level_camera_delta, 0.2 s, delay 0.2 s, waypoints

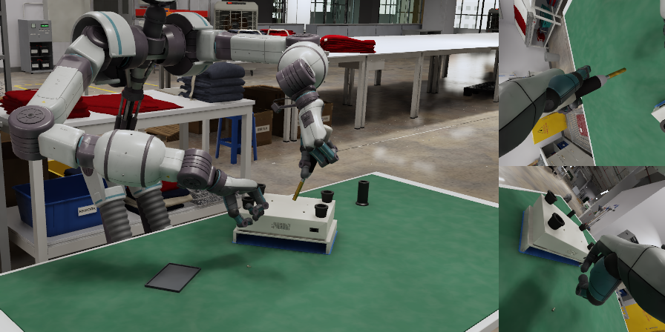R 32 598 1612, 42 91 -4, 69 -29 66, 0, tips 24 45 133, 27 72 135, 9 54 92. L 243 410 1573, 66 74 13, 15 -30 94, 0, tips 85 -118 98, 31 -49 98, 7 -50 89. Base. Camera 715, 1 26 97, 100 -3 0

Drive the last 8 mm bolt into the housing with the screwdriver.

R494514491510524524501t500500500i500499500m500500500 L499499501500500500500t498500501i501499493m501499493 B500500500
